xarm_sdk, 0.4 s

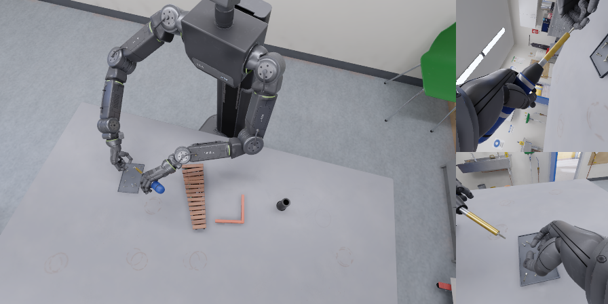R 589 -159 84, -11 68 -73, 99 0 -15, 3, tips 14 28 90, 15 51 92, 6 36 62, -8 33 55, -18 32 49. L 632 11 155, 75 13 -65, -55 66 -50, 0, tips 14 -47 100, 18 -59 104, 4 -34 102, -10 -52 102, -23 -54 92. Base. Camera 698 382 1137, -36 -17 -92, -53 85 5
right.set_servo_cartesian([588.5, -158.7, 83.9, -168.5, -42.2, 82.1])
right.set_gripper_position(29)
right.move_thumb(14.4, 28.2, 90.2)
right.move_index(15.1, 50.7, 91.7)
right.move_middle(5.6, 36.4, 61.8)
right.move_ring(-8.4, 33.4, 55.2)
right.move_little(-17.8, 31.9, 49.1)
left.set_servo_cartesian([631.7, 11.2, 155.2, -142.2, 34.8, -116.4])
left.set_gripper_position(0)
left.move_thumb(14.4, -46.7, 99.6)
left.move_index(18.1, -59.4, 104.4)
left.move_middle(4.2, -33.6, 102.2)
left.move_ring(-10.3, -52.0, 102.4)
left.move_little(-23.3, -53.6, 91.8)
base.move(0.0, 0.0, 0.0)

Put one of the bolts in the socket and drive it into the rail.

right.set_servo_cartesian([560.5, -109.7, 97.7, -181.1, -48.1, 92.8])
right.set_gripper_position(36)
right.move_thumb(14.4, 27.8, 90.3)
right.move_index(15.1, 51.7, 91.7)
right.move_middle(5.6, 36.5, 61.3)
right.move_ring(-8.5, 33.5, 54.9)
right.move_little(-17.8, 32.9, 50.0)
left.set_servo_cartesian([624.0, 47.4, 245.2, -142.8, 50.9, -126.8])
left.move_thumb(14.1, -56.5, 94.7)
left.move_index(18.1, -57.7, 104.3)
left.move_middle(4.2, -28.9, 99.3)
base.move(-0.1, 0.1, 0.0)
